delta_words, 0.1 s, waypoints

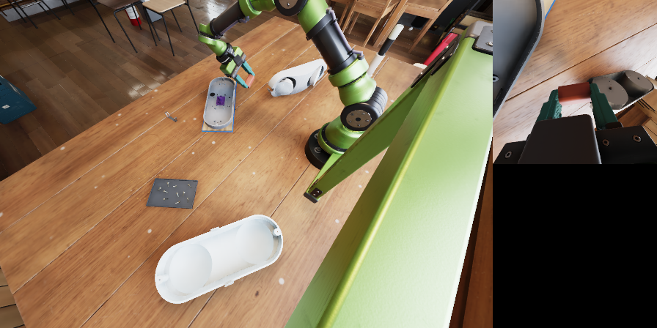R 5 447 650, 59 80 12, 51 -49 71, 45. Camera 527, 0 88 47, 100 0 0

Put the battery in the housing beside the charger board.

R left 60 near 40 tipnear 21 ccw 20 tipright 1 close 10
